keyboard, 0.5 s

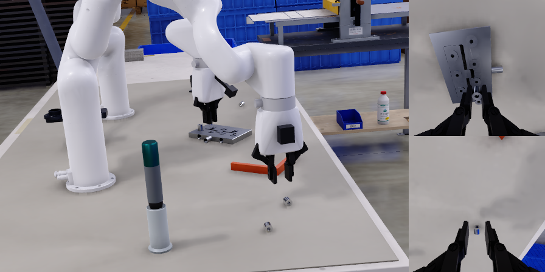R 134 520 1353, 0 100 0, 97 0 23, 28. L -22 517 1857, 0 100 0, -69 0 -73, 16. Camera 588, -2 30 95, 100 7 0

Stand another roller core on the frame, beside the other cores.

R> f3 s3 L> x15
